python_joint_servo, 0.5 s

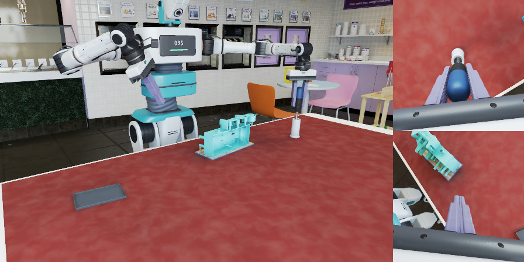R joints 66 65 -51 98 -73 93 -6, 451 -269 261, 0 48 -87, 64 -67 -37, 0. L joints 83 58 -82 71 -94 92 -18, 523 452 171, -1 0 -100, -51 -86 0, 34. Torso joints 382. Base. Camera 1365 -744 462, -78 54 -30, 57 82 -1
right.servo_j([1.151, 1.127, -0.892, 1.711, -1.271, 1.618, -0.111])
right.gripper.move(0.000)
left.servo_j([1.450, 1.017, -1.432, 1.235, -1.642, 1.598, -0.320])
left.gripper.move(0.034)
torso.move(0.382)
base.move(0.000, 0.000, 0.000)

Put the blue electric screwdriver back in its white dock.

right.servo_j([1.150, 1.129, -0.892, 1.711, -1.270, 1.617, -0.112])
right.gripper.move(0.004)
left.servo_j([1.371, 1.007, -1.444, 1.216, -1.657, 1.504, -0.327])
left.gripper.move(0.024)
